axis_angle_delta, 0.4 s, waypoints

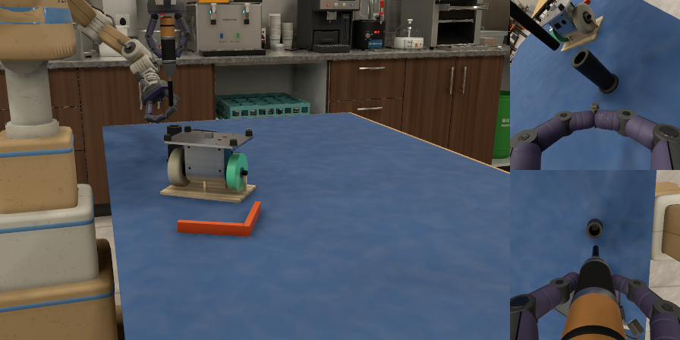R 352 -14 1043, 2 2 -100, -99 12 -1, 30, tips 0 -23 146, 0 23 146. L 348 68 858, 15 -85 -50, -80 19 -56, 0, tips 0 7 130, 0 -6 130. Base. Camera 157 -1473 1139, 27 92 -27, 96 -28 0

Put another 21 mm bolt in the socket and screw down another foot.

right position: 0.0 0.0 0.2; rotation: -0.62 0.78 0.07 0.7; gripper: 1.5; thumb: 0.0 2.5 -1.0; index: 0.0 -3.4 -1.6
left position: 0.0 -5.2 -0.5; rotation: -0.71 0.64 0.29 31.5; gripper: 0.1; thumb: 0.0 -0.5 -0.3; index: 0.0 1.0 -0.6
base: 0.0 0.0 0.0
